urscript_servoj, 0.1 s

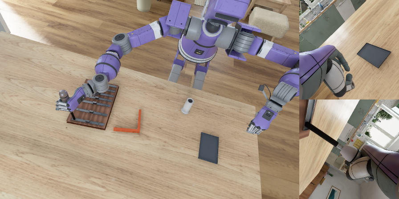R joints 89 56 -51 67 -15 -42 -3, 698 -597 156, 27 -96 -7, 96 28 -3, 0, tips 35 64 102, 20 38 68, 5 37 67, -9 34 62. L joints 147 77 -108 115 84 -56 21, 521 290 143, 0 0 -100, -94 34 0, 1, tips 17 -35 106, 19 -59 108, 6 -44 74, -10 -40 66. Torso joints 294. Base. Camera 1077 -156 902, -59 -5 -81, -26 96 13
servoj([1.5470, 0.9742, -0.8936, 1.1763, -0.2592, -0.7314, -0.0525]) # right
rq_move(255) # right
set_thumb([0.035, 0.064, 0.102]) # right
set_index([0.020, 0.038, 0.068]) # right
set_middle([0.005, 0.037, 0.067]) # right
set_ring([-0.009, 0.034, 0.062]) # right
servoj([2.5652, 1.3447, -1.8883, 2.0058, 1.4586, -0.9749, 0.3629]) # left
rq_move(252) # left
set_thumb([0.017, -0.035, 0.106]) # left
set_index([0.019, -0.059, 0.108]) # left
set_middle([0.006, -0.044, 0.074]) # left
set_ring([-0.010, -0.040, 0.066]) # left
set_torso([0.294])
set_base([0.000, 0.000, 0.0000])

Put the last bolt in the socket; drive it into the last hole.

servoj([1.5411, 0.9711, -0.8966, 1.1704, -0.2747, -0.7275, -0.0467]) # right
set_thumb([0.035, 0.066, 0.101]) # right
set_index([0.022, 0.046, 0.057]) # right
set_middle([0.005, 0.044, 0.058]) # right
set_ring([-0.010, 0.042, 0.055]) # right
servoj([2.5651, 1.3431, -1.8883, 2.0051, 1.4582, -0.9751, 0.3640]) # left
set_thumb([0.018, -0.035, 0.106]) # left
set_index([0.019, -0.058, 0.108]) # left
set_ring([-0.010, -0.040, 0.065]) # left
